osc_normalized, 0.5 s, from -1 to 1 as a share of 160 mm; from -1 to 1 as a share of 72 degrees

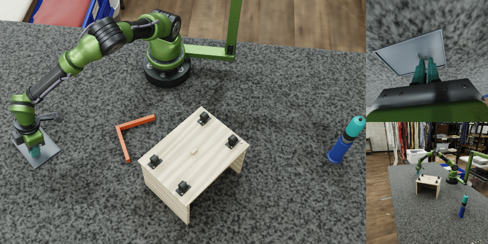R 390 -360 20, 15 -15 -98, 72 70 0, 10. Camera 894 192 1108, -52 -8 -85, -13 99 -1

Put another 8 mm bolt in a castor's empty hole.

[0.005, 0.000, -0.016, 0.000, 0.000, 0.000, 1.00]
